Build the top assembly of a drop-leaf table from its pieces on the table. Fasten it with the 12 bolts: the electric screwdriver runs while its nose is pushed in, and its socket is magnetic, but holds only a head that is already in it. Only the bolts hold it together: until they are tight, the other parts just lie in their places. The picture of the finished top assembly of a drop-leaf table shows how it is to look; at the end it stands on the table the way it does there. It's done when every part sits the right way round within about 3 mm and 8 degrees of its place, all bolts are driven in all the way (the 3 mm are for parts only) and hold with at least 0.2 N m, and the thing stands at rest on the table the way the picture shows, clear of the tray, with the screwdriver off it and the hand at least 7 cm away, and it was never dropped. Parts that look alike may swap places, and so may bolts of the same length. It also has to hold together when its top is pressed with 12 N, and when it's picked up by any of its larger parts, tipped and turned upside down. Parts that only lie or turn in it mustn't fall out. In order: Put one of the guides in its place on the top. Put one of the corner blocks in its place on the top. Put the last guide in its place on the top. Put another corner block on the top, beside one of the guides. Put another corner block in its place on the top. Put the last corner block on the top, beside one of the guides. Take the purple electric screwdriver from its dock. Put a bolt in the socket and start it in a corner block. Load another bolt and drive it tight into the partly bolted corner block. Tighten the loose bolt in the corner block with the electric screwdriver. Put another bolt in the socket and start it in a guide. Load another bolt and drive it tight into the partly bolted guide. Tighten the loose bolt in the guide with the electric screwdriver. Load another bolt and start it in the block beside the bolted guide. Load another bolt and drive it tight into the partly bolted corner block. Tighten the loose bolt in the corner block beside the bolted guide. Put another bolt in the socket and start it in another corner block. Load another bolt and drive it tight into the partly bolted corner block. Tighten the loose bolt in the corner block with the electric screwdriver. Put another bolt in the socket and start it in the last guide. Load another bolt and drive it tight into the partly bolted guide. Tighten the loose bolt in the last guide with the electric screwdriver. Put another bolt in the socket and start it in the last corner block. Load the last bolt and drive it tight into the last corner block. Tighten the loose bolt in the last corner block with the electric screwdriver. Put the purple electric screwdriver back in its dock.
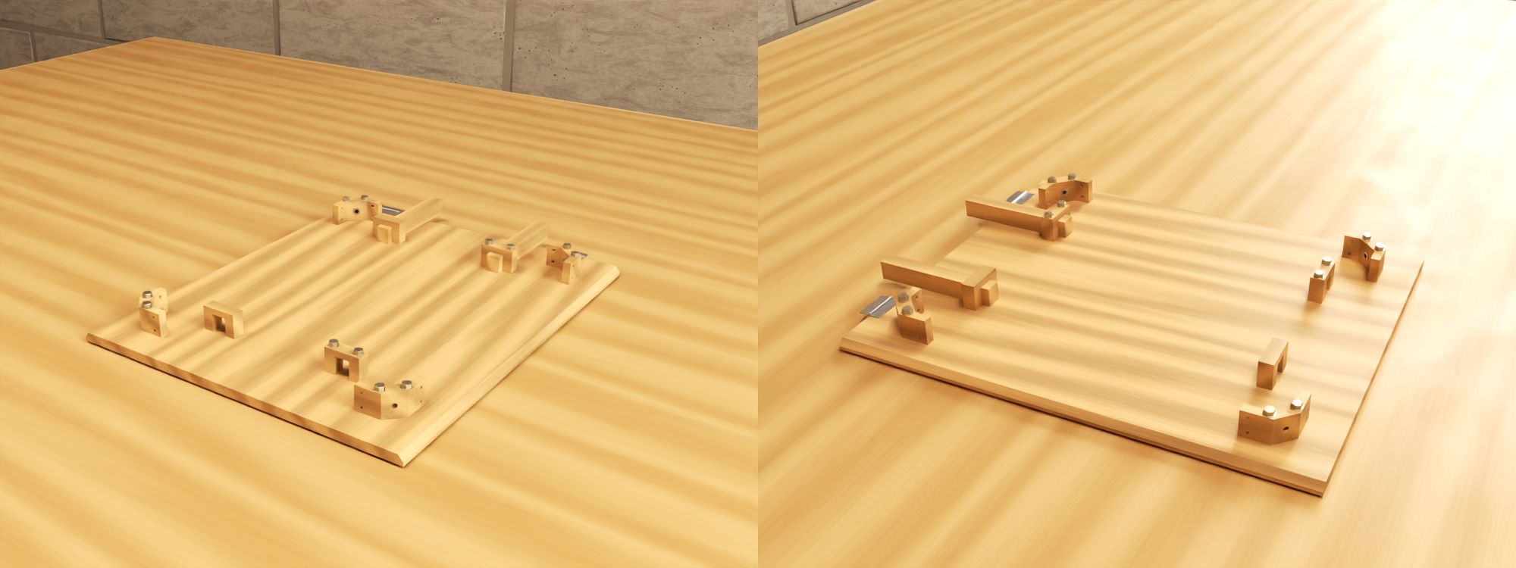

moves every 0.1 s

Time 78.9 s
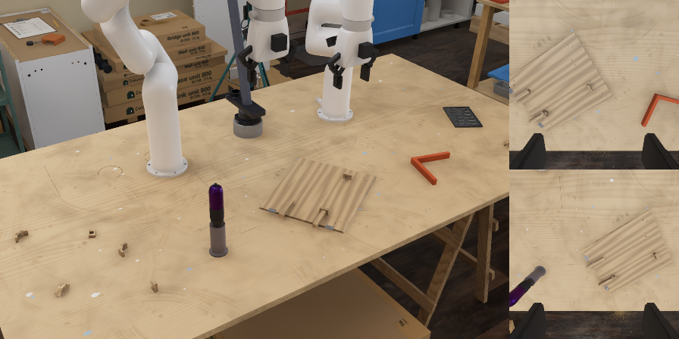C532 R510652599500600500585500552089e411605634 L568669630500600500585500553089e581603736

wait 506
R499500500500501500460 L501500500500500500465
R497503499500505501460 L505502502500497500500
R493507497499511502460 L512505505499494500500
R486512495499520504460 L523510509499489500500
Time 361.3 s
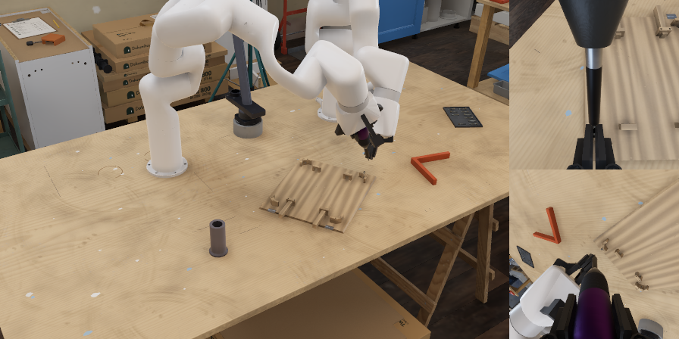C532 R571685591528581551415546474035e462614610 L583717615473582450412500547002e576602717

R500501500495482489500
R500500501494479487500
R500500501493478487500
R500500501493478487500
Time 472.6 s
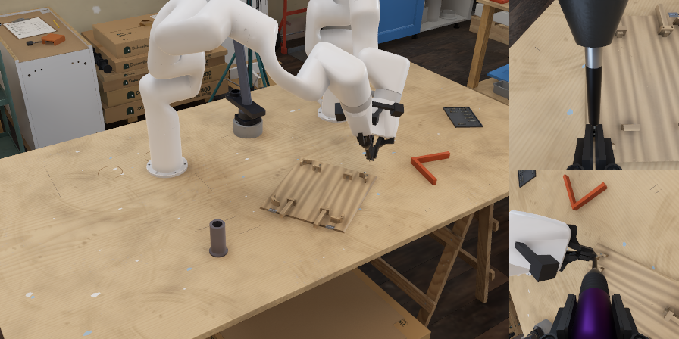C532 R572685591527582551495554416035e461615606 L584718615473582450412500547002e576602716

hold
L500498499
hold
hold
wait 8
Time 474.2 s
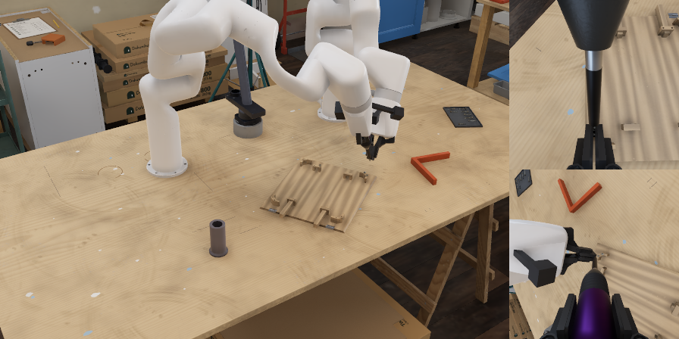C532 R572685591527581551482557420035e461615607 L584718615473582450412500547002e576602716

R500500500507520513500
R500500501507522513500
R500500501507522513500 L500499500
R500500500507521513500
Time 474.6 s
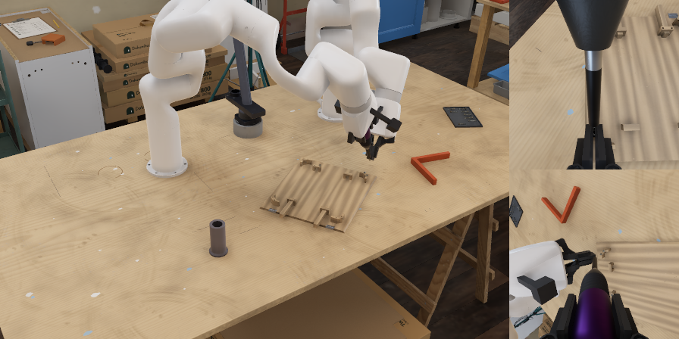C532 R572685591528581551449558436035e462615608 L584718615473582450412500547002e576602716

R500500500507521513500
R499500500507522514500
R499500501507522513500
R500500501507521513500
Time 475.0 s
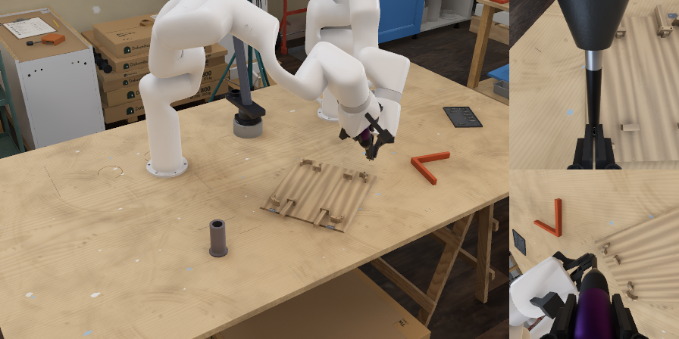C532 R572685591529581551422551463035e462614609 L584718615473582450412500547002e576602716

R500500500507520513500
R500500500506518512500
R500500500505515510500
R500500500502505504500
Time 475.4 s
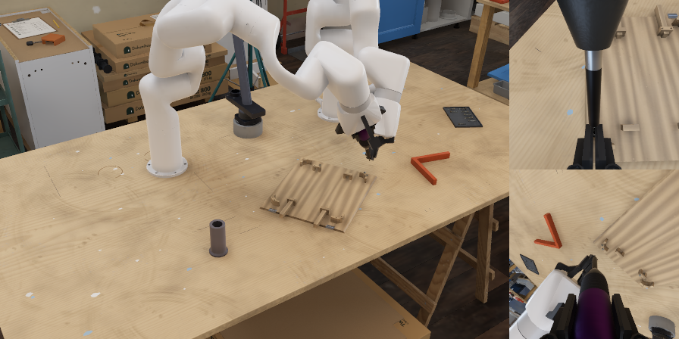C532 R572685591528582551409540487035e463614610 L584718615473582450412500547002e576602716

R500500501499496497500
R500500501498494496500
hold
hold
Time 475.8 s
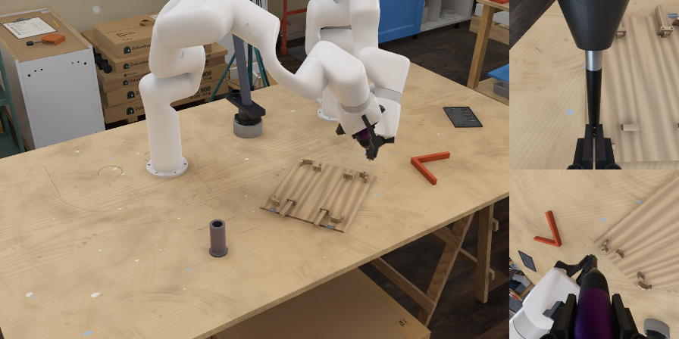C532 R572685591528582550412543481035e462614610 L584718615473582450412500547002e576602716

hold
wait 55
L500500499500500500514
L500500499500500500506
L500500500
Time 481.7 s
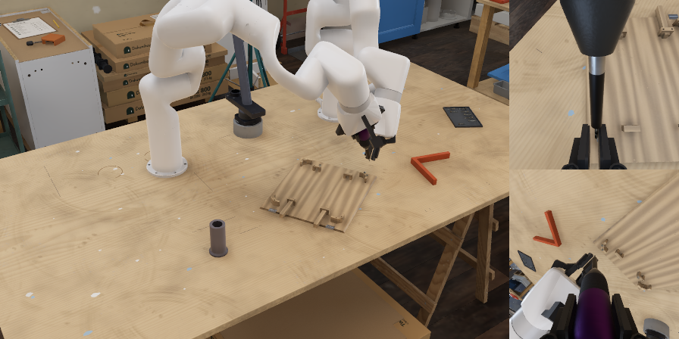C532 R572686591528582551412542481035e462614610 L584718615473582450412500547013e576602716

hold
R499495497 L500498503
R497490494 L502492506
R492486498497500501500 L511489509501498502500
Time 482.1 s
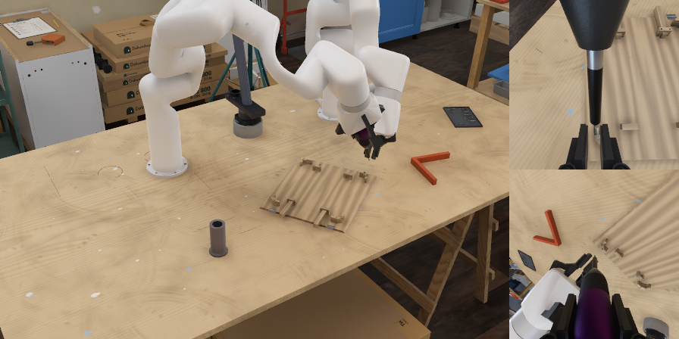C532 R571684591528582551412542481035e462614610 L584716616473582450412500547012e575602718

R485485510493500503500 L524491511504493504500
R480488528489499505500 L538495513508488507500
R476492539486499508500 L547500514510486509500
R473497546484500509500 L555503516511483509497
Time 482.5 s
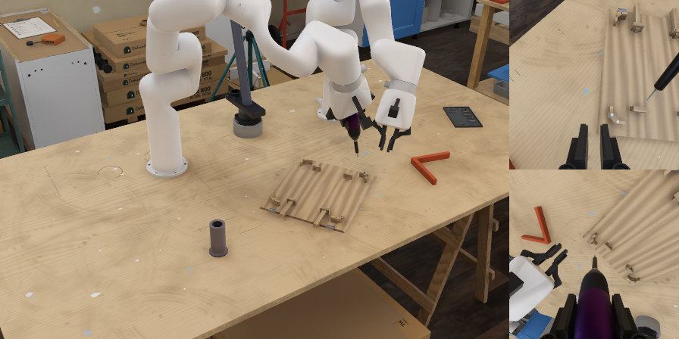C532 R564680599522590539409533475035e456607621 L598714620473584454407489534012e577602722

R472498548482500509500 L555505518512482510500
R472502548482500509500 L551503520511482509500
R472506548483500509500 L550503525512482509500
R475511544485500508500 L546502528512482508500
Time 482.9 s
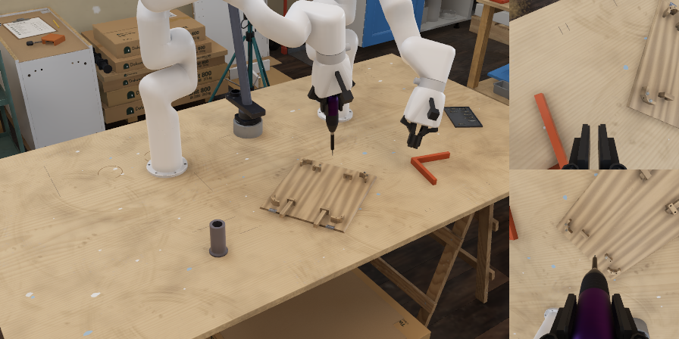C532 R553681620510598515406514470035e445603638 L620716628473588461404473506008e581602718

R479516537487500508500 L546502531512481508500
R484519527491500506500 L546502533511481508500
R492516515495499503500 L543502533511482507500
R497510505 L542501534512482506500
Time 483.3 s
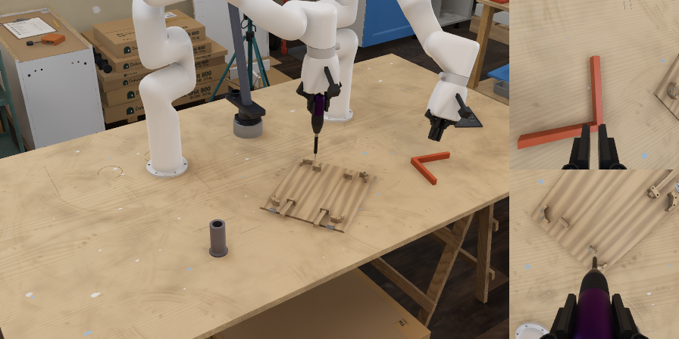C532 R547688631501600501405502468035e442602642 L639716641473591468410464475008e585603715

R499504503 L541500536512482506500
R500500501500500500500 L540500538511482505500
L540500541511481505500
L537500540511481505500
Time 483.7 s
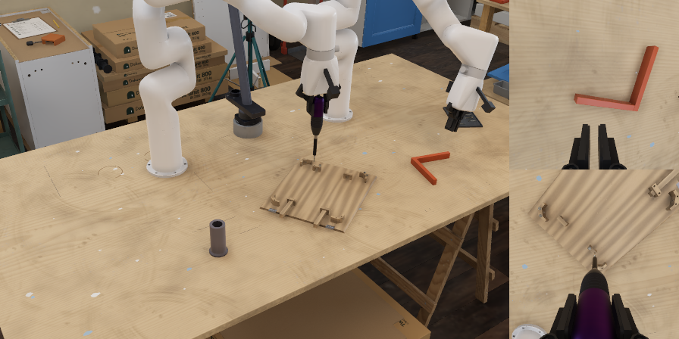C532 R546689632501600501405501468035e442602642 L656717657473593476423464447008e590605712

L537500541512481505500
L536501541512481504500e515507487
L536501542512481503500
L534503544511481503500
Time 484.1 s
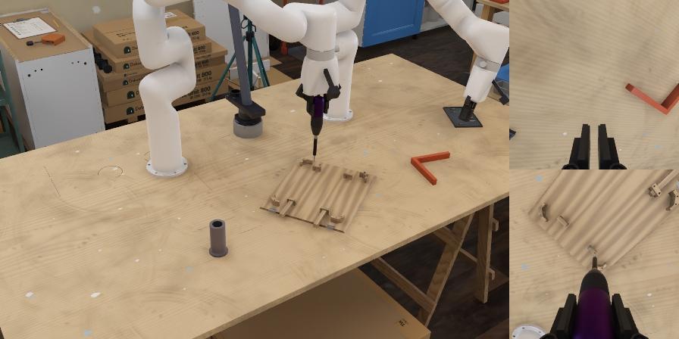C532 R546689632501600501405501468035e442602642 L671717674473595484444471422008e596608707

L532507545511481503500
L527510548511481502500
L521510547511481501500
L519510552511481501500
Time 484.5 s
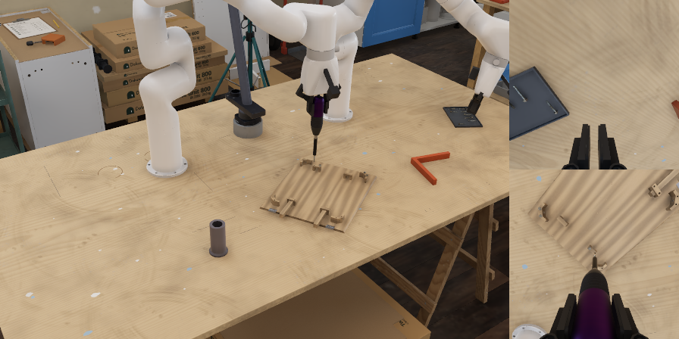C532 R546689632501600501405501468035e442602642 L683720693474596492469484406008e604612704

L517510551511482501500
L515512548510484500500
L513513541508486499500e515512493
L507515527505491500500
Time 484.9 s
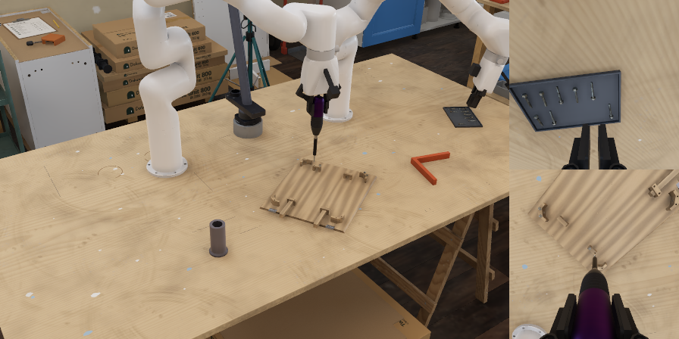C532 R546689632501600501405501468035e442602642 L690725713474597499492497400008e611617701

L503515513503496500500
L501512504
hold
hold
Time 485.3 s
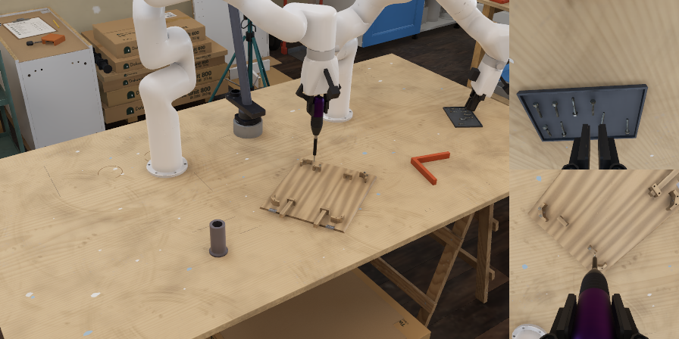C532 R546689632501600501405501468035e442602642 L691730716474596501496500400008e614619700

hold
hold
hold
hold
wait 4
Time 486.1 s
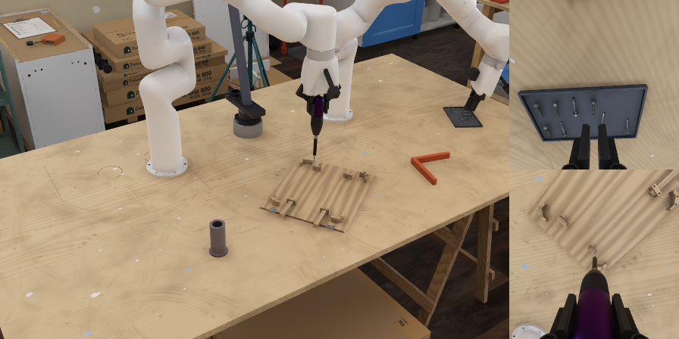C532 R546689632501600501405501468035e443602642 L691730716474597501496500400008e614619700

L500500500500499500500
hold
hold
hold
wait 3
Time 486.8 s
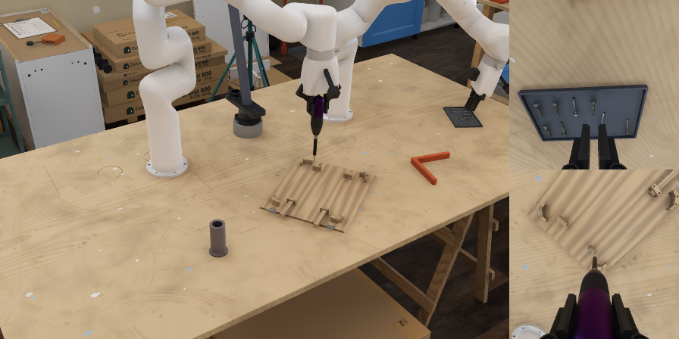C532 R546689632501600501405501468035e442602642 L691730716474597501496500400008e614619700

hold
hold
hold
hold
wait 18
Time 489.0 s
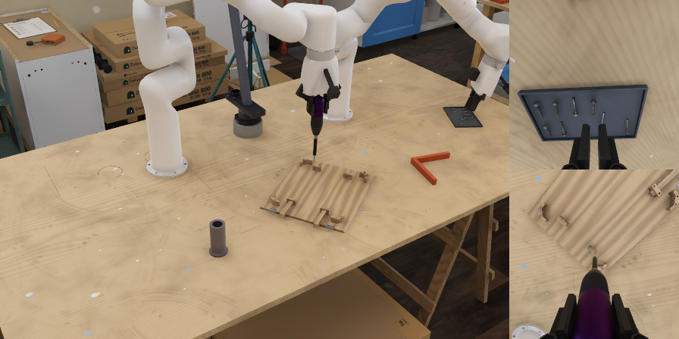C532 R546689632501600501405501468035e442602642 L691730716474597501496500400008e614619700

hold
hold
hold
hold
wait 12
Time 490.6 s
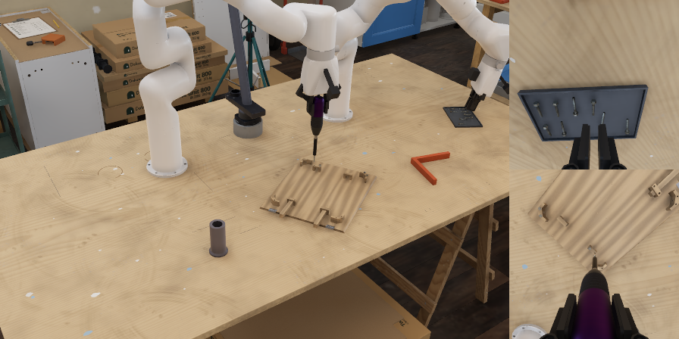C532 R546689632501600501405501468035e442602642 L691730716474597501496500400008e614619700

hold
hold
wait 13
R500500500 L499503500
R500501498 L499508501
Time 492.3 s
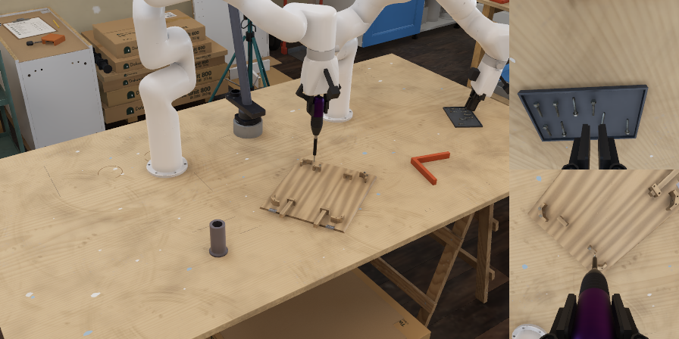C532 R546689632501600501405501468035e442602642 L691730716474597501496500400008e614619700

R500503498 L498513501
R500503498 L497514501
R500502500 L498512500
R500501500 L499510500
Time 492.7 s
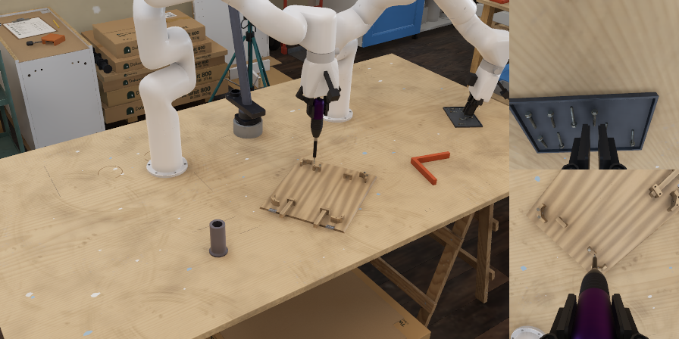C532 R546691631501600501405501468035e443602642 L690735717474597501496500400008e616621699

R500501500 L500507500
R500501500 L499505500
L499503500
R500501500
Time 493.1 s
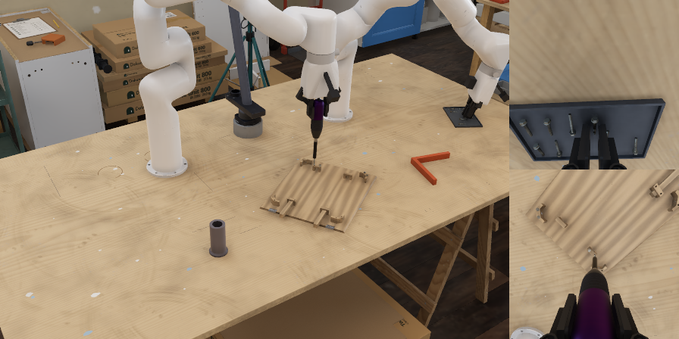C532 R546692631501600501405501468035e443602642 L690738717474597501497500400008e617622699

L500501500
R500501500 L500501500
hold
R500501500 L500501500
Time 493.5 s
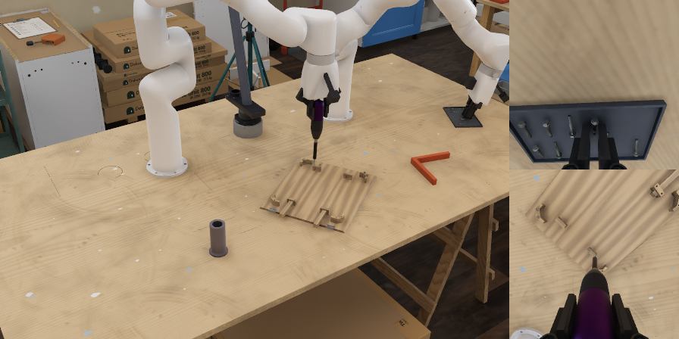C532 R546692631501600501405501468035e443602641 L690738717474597501496500400008e617622698

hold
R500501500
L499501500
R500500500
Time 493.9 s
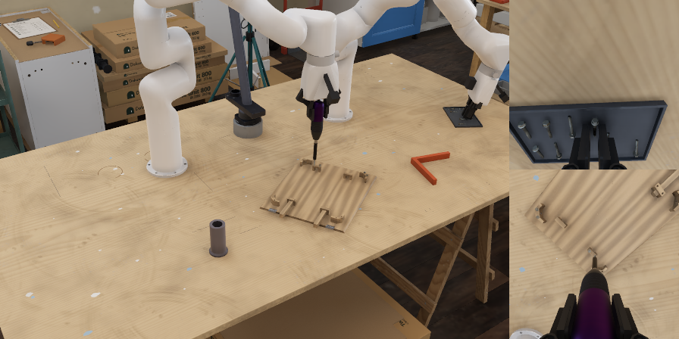C532 R546693631501600501405501468035e444602641 L690738717474597501496500400008e617622698

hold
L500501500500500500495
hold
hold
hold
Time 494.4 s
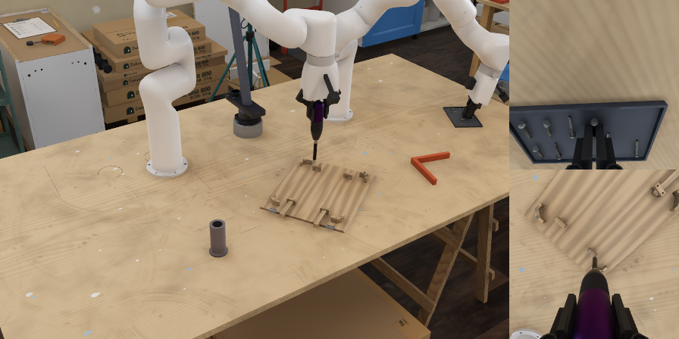C532 R546693631501600501405501468035e444602641 L690738717474597500497500400003e617622698

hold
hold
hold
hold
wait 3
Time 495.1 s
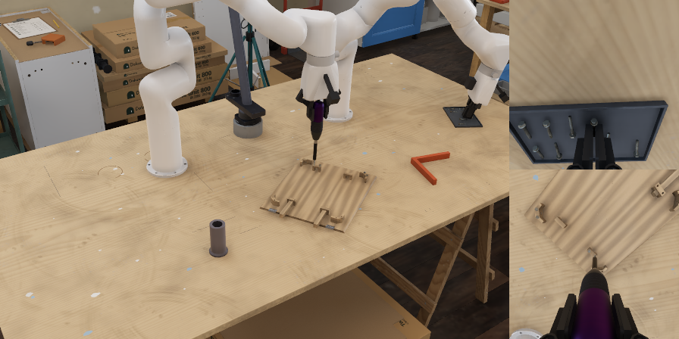C532 R546693631501600501405501468035e444602641 L690738717474597501497500400002e617622698

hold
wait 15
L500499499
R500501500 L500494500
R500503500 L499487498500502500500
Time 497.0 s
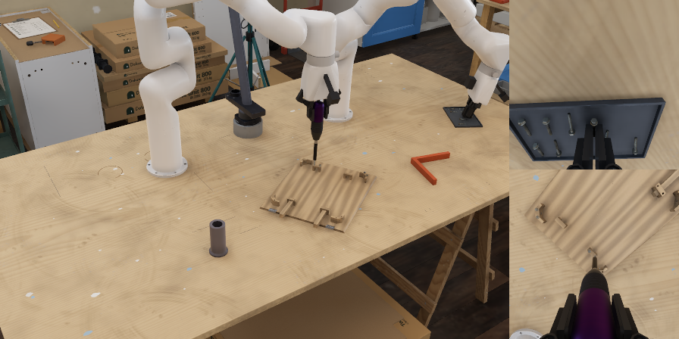C532 R547693631501600501405501468035e444602641 L690737717474597501496500400002e616622699

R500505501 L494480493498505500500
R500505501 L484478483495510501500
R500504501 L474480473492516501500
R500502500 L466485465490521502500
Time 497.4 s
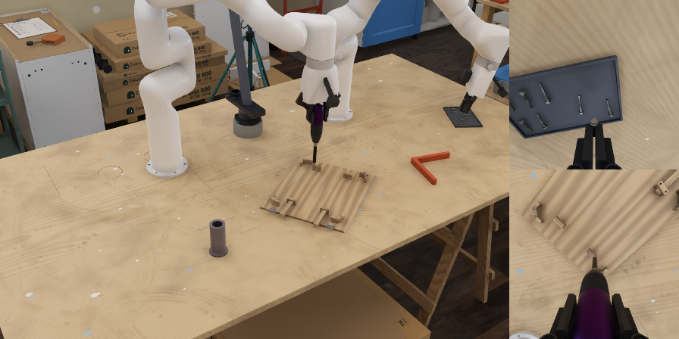C532 R546696631501600501405501468035e444602641 L682729708473596497479491403002e608615702

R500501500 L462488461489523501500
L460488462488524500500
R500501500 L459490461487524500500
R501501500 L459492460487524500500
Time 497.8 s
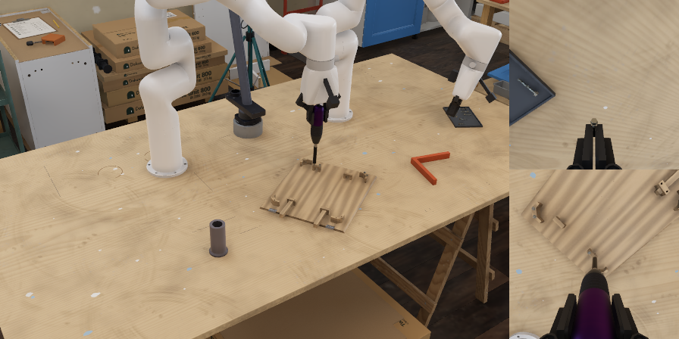C532 R547696631501600501405501468035e445602640 L665724693471595490448475418002e596607711

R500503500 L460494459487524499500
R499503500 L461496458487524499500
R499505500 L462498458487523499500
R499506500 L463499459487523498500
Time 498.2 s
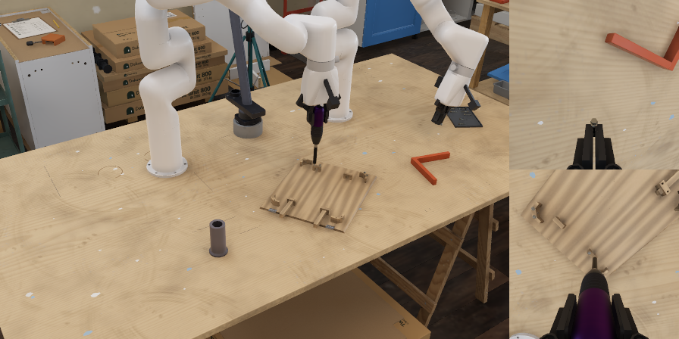C532 R547697631501600501405501468035e445602640 L648723675468593484423464447002e588604718

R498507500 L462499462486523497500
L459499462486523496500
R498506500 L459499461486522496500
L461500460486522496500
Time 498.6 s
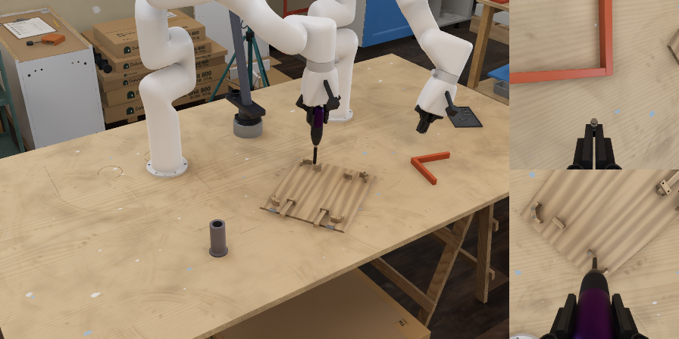C532 R547697631501600501405501468035e445603640 L631722660466591476409461482002e583602722

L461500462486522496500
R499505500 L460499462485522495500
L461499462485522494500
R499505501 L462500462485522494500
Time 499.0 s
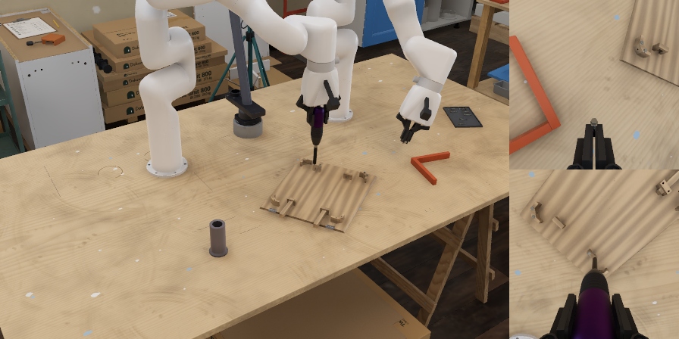C532 R547697631501600501405501468035e445603640 L615722644463588469407468520002e581602722

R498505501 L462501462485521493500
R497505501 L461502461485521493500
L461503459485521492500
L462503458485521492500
